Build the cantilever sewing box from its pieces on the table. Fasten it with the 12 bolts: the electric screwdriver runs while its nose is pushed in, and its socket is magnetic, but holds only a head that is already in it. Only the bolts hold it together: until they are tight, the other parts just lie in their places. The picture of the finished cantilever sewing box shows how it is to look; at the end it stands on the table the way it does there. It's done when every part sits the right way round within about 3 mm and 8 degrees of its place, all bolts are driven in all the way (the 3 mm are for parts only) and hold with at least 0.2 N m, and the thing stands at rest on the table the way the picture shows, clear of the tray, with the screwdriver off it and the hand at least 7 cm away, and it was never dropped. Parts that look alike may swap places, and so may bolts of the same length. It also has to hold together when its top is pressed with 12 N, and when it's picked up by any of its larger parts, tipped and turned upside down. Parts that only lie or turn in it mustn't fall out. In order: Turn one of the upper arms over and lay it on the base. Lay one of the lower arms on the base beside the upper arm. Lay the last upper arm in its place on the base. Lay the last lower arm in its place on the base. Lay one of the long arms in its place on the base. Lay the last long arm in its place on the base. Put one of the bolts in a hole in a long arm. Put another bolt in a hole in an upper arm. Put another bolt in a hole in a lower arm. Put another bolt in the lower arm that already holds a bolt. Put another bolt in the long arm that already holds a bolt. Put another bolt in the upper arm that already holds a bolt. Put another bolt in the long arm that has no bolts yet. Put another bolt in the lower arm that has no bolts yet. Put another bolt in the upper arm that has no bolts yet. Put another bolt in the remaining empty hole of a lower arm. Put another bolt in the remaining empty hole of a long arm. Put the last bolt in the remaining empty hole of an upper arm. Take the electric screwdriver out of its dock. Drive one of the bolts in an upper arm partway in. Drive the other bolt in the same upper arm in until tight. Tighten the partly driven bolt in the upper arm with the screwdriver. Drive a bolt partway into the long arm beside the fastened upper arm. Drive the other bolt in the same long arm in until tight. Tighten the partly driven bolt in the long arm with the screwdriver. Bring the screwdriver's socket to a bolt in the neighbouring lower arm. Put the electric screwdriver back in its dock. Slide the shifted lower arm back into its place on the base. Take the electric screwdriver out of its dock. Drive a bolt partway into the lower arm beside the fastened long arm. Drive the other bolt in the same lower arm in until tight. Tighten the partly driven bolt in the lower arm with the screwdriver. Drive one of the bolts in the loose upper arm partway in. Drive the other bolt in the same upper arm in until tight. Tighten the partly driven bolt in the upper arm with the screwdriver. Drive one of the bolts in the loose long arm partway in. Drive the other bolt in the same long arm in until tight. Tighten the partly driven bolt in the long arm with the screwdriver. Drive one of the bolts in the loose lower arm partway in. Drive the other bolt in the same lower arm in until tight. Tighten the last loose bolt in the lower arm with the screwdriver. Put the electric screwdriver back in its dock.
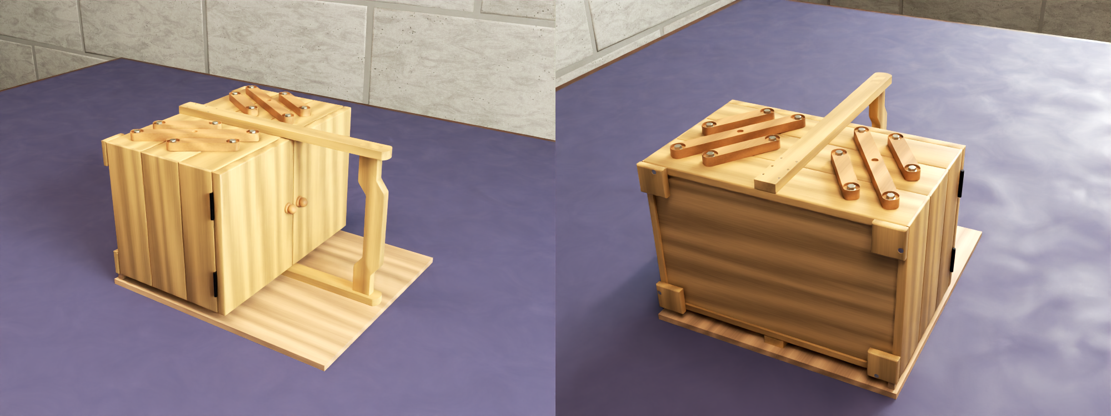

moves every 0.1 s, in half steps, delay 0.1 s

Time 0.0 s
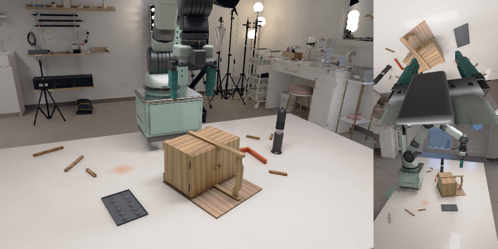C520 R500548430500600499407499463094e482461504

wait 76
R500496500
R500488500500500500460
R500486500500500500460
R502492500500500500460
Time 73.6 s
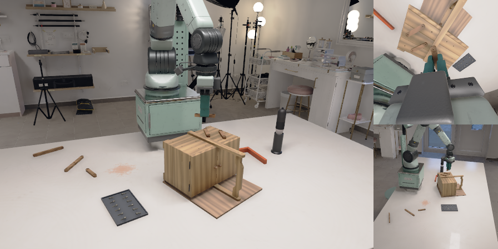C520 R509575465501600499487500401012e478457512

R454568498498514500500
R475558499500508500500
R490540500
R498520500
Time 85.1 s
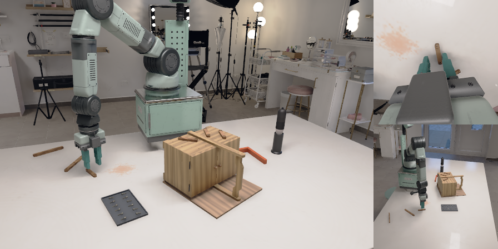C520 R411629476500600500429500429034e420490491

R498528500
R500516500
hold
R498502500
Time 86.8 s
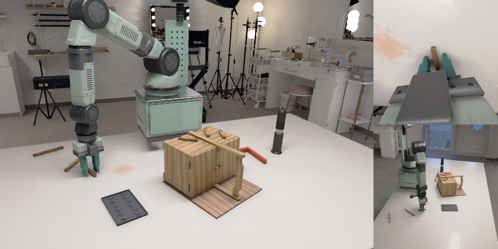C520 R409635476500600500429499429034e417496488

hold
hold
hold
hold
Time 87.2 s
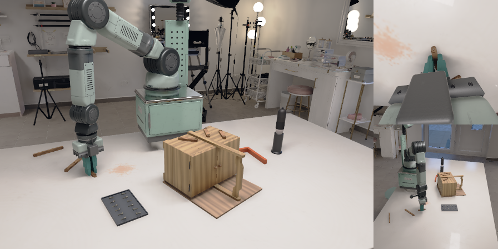C520 R409635476500600500429499429011e417496488

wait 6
R500496500
R500490500
R502476500
R503454497
R513434487500498500500
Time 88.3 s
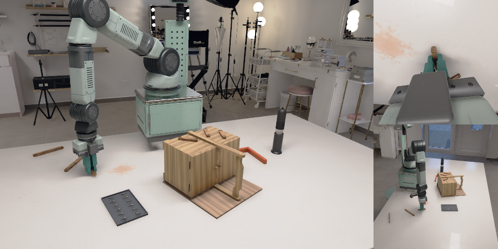C520 R409633476500600500429499429011e418494489

R533422472500492498500
R554418455500488498500
R568416448502486500500
R580416443502484500500
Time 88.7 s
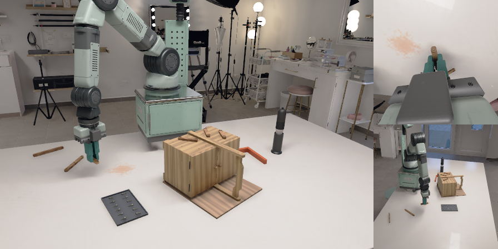C520 R416617470500600499432499426011e426481494

R586418446500482500500
R591418451500482498500
R594418454500484498500
R595430458500484500500
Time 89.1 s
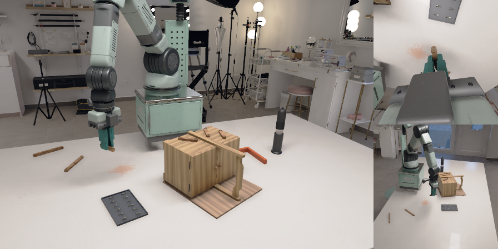C520 R434599459500600500442500418011e442469498

R599446466500484500500
R600468471500484498500
R601486475500482498500
R605498483502482500500
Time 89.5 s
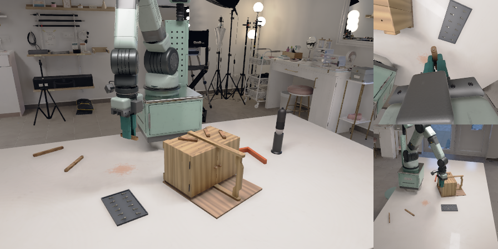C520 R455587451500600499452499412011e454464501

R606500491500484500500
R608498496500484500500
R611498500500484498500
R606500505500484498500
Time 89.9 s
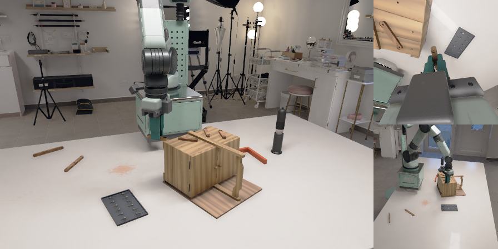C520 R477587449500600500464500407011e464464498

R597502511500484500500
R575508514500488500500
R545518510500492498500
R524524505
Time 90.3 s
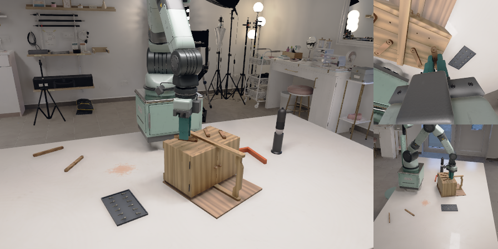C520 R497587451500600500474500403011e473465496

R511524502
R502516500
hold
hold
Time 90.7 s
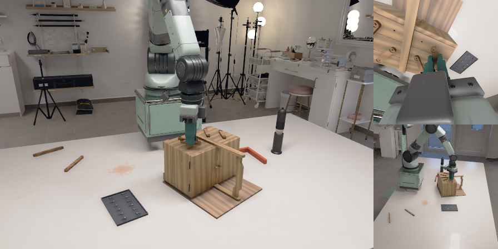C520 R501592451501600500476500403011e475468493

R500500500
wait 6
R500502500
R500506500
R500510500
R500512500
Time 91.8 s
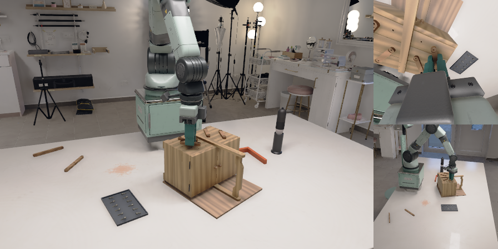C520 R500593451501600500476500403011e475468493

R500510500
R500508500
hold
hold
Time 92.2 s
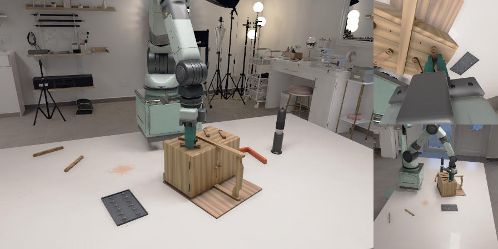C520 R500595451501600499476500403011e476469491

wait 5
R500500500500500502514
R500500500500500502509
R500500500500500500500
hold
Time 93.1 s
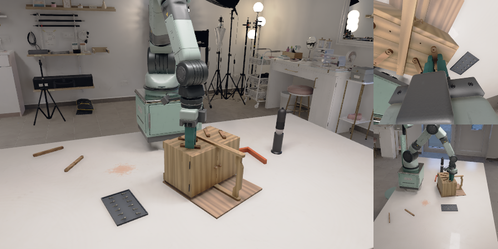C520 R500595451500600500476500403018e476469491

R500496500
R500490502
R500478500
R498462500
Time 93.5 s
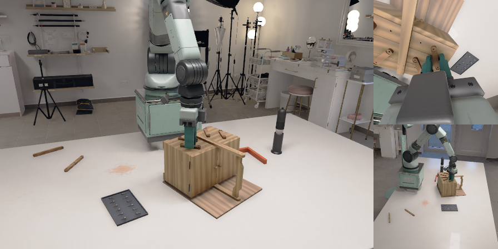C520 R500594451501600500476500403020e476469492

R489460498500504500500
R474472494500510500500
R452486488500518500500
R427494486500530500500
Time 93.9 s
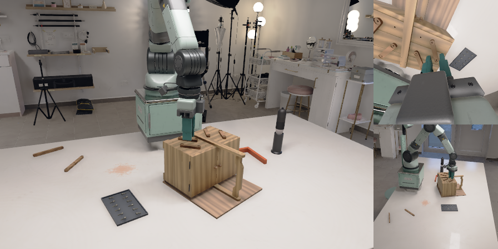C520 R498587451500600499472500404020e473465497

R409498488500536500514
R399500490500540500500
R394500495500540500500
R398500500500540500500
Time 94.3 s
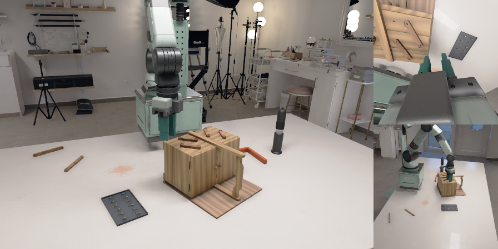C520 R480586448501600499450500414034e466464498

R397500505500540500500
R400500510500540500500
R397500517500542502500
R400500522500540502500
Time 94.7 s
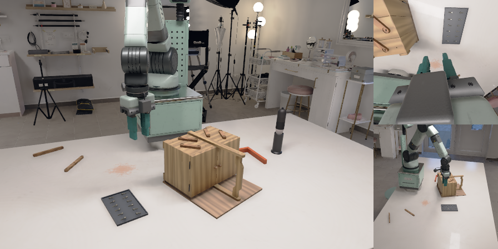C520 R458586449501600499426500432034e458463500

R404502528500540500500
R403506532500540500500
R405518536500540500500
R407538543500540500500
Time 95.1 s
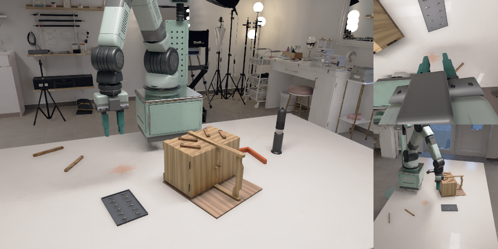C520 R437586455500600499409500457034e450463503

R412554548500540502500
R414564554500540502500
R418568555500540500500
R418572563500542500500
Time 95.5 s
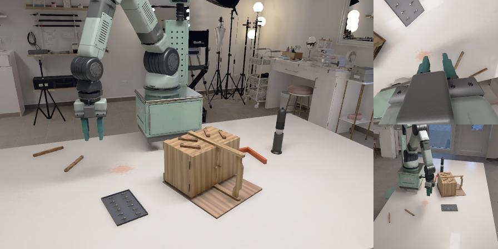C520 R418597465500600499401500486034e440468501

R428572561500538502500
R444570553500530502500
R462568539500522500500
R480562521498512500500
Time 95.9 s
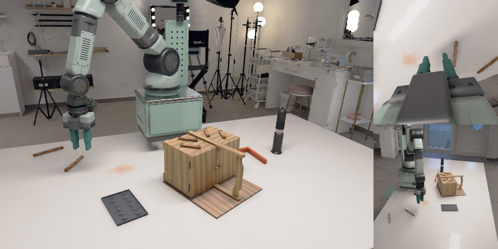C520 R403612478500600499401500513034e425478499

R494548508
R500528500
R500514500
hold
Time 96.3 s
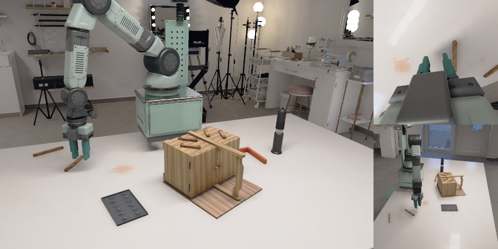C520 R400623480500600499402500519034e417486497

hold
hold
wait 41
R497500507
R492500518
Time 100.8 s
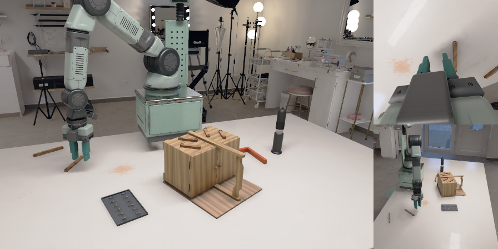C520 R400623480499600498402500518034e417486497

R479500544
R468500569502502500500
R464500586
R468502593
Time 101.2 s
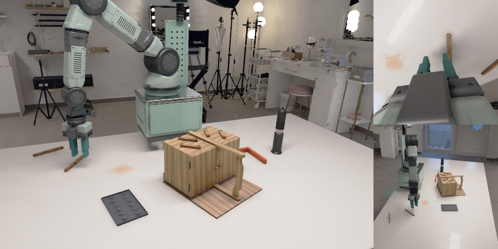C520 R396623489499600499402500519034e413486502

R474516586
R484532565
R494548538
R497552515
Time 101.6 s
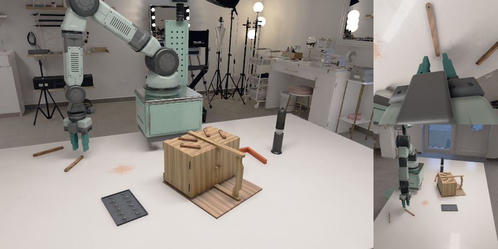C520 R391627506500600499402500519034e403488514

R498540502
R500522500
R500508500
hold
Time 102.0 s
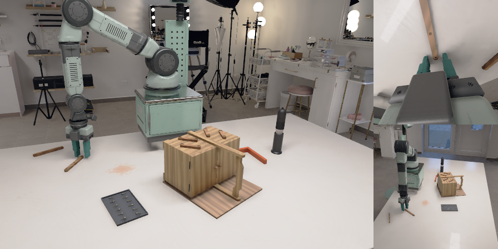C520 R390635508500600499402500519034e399495513

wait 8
R500500500500500500471
hold
hold
hold
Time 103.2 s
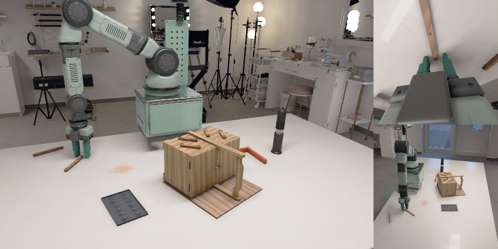C520 R390635508500600499402500519028e398495513

hold
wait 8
R500498500
R500494500
R502482498
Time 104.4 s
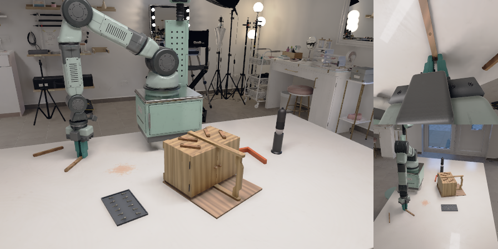C520 R390635508500600499402500519012e398495513

R503458495
R508434488500494500500
R521422467500484500500
R534418443502474500500
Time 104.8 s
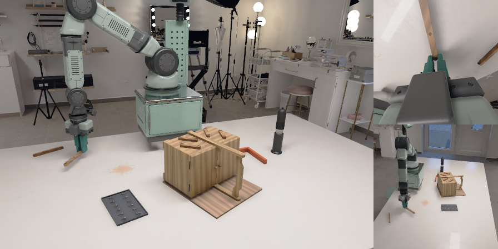C520 R391627507499600499402499517012e403487514

R549416427502466500500
R560416421500462498500
R570414419500458498500
R573418424500458498500
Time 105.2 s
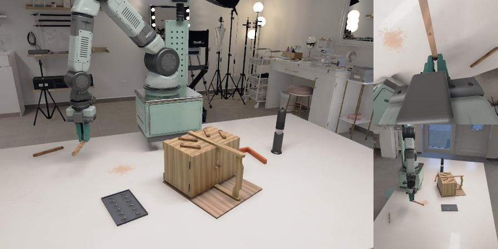C520 R401609493499600500400499494012e421473511

R578420429500458500500
R585424432500458500500
R589444439500460498500
R594464442500458498500
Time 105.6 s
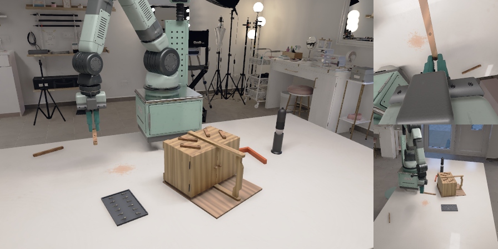C520 R418592478499600500407499464012e439462513

R597484450500458498500
R595494456500460498500
R600498463500458500500
R602500469500458500500
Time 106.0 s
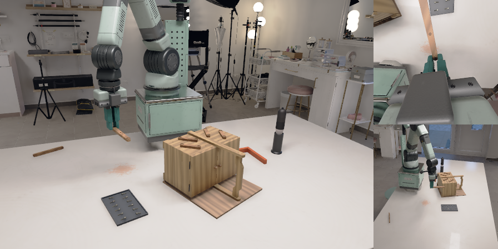C520 R438586467500600500422500437012e448460511

R605502476500458500500
R603502483500460498500
R606502491500460498500
R604500497500460498500
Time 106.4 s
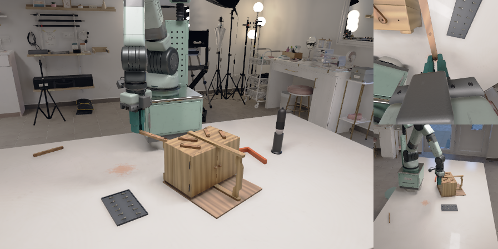C520 R460587461500600500445500416012e456460506

R599500502500462500500
R585504506500466500500
R559516505500476498500
R531524503500488498500
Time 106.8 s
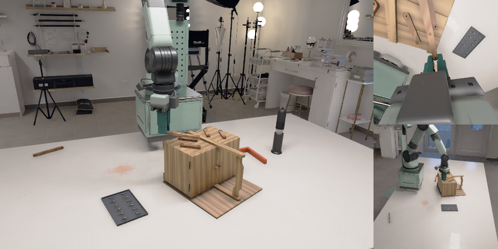C520 R481587461500600500470500404012e464461504

R513524501
R502518502
R498510500
hold
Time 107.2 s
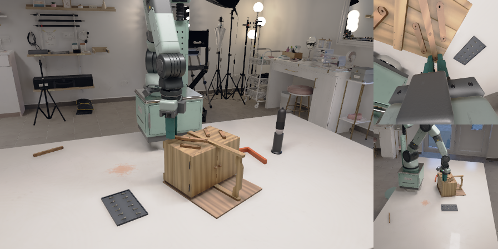C520 R485592462501600500476500403012e466463500

R500500500
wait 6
R500502502
R498506502
R498510500
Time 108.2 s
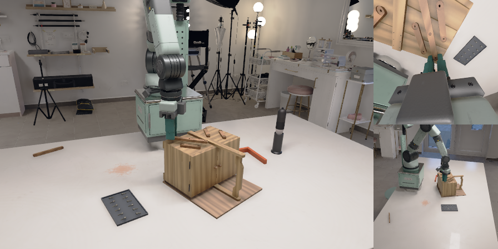C520 R485592462501600500475500403012e466463499

R500512500
R502510500
R500508500
R500504500
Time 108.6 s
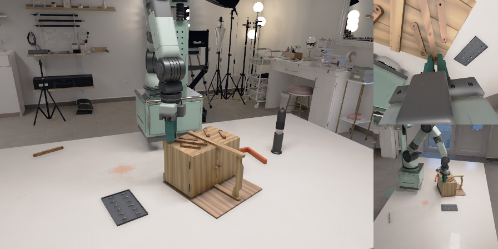C520 R485594462501600500475500403012e466464497

R500502500
hold
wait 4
R500500500500500500514
R500500500500500500505
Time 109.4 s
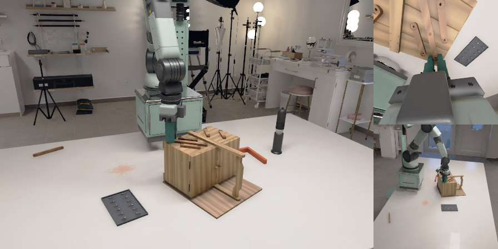C520 R485595462501600500475500403012e467465497

hold
hold
hold
hold
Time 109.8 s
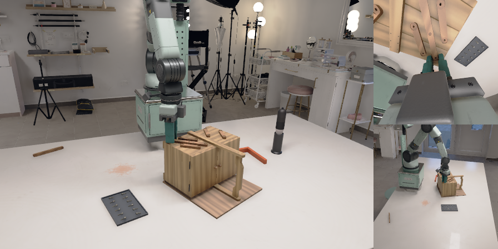C520 R485595462501600500475500403017e467465497

R500498500
R500492500
R500480500
R500464500
R495458497500502500500
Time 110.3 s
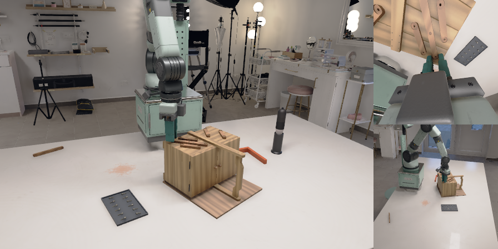C520 R485593462501600500476500403017e466464499

R480470492500510500500
R464484484500520500500
R441494476500530500500
R424498472500538500517
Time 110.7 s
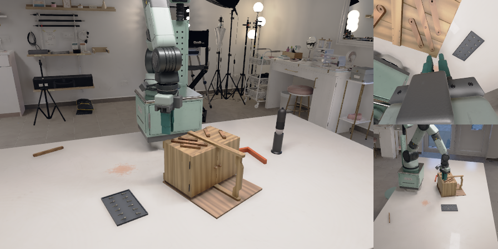C520 R481587460501600500468500405017e464461504

R414502474500542500500
R411502477500544500500
R408500482500544500500
R404498485500544500500
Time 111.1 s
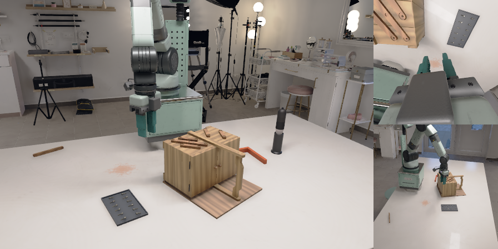C520 R463586455501600500442500419034e457462503

R405500488500542502500
R405500495500544502500
R404500501500544500500
R401500508498542500500
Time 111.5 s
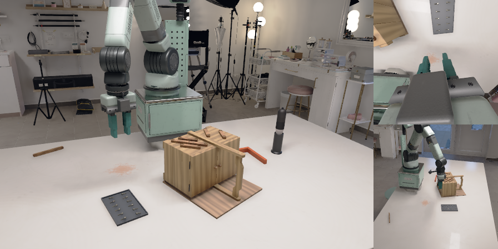C520 R443586452500600500419500442034e450464503

R398500513500542500500
R397498517500544500500
R397500523500544502500
R400502529500542502500
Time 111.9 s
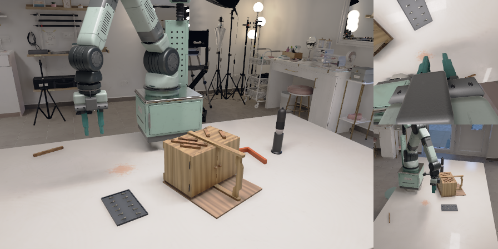C520 R421586455501600499404500471034e442465504

R397500535500544500500
R402500540500542500500
R402504547500542502500
R403512550500542502500
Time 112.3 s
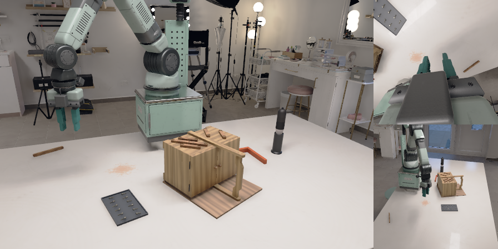C520 R399586463500600499400500503034e434468506

R404528558498544500500
R406546566498544500500
R409560572500544500500
R413570577500544500500
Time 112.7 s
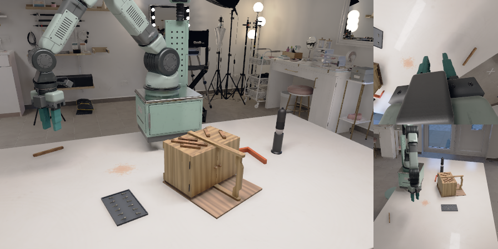C520 R379592475500600499406500534034e423473508

R417572580500542502500
R423572579500540502500
R437574574500536500500
R454572560500528500500
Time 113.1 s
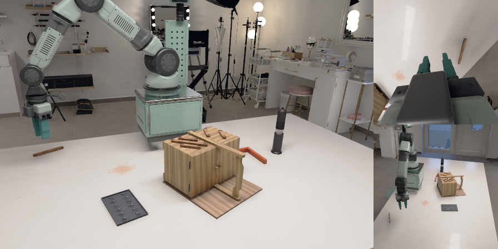C520 R361607492499600499422500562034e408484511

R473568537500516502500
R489554513500506502500
R498536502
R500518500
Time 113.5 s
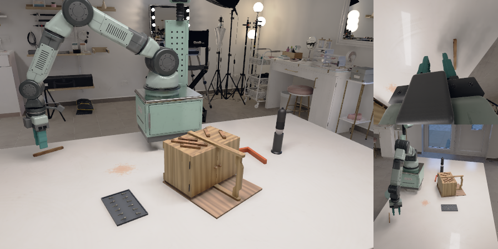C520 R355621500499600500431500572034e399495512

hold
hold
hold
hold
hold
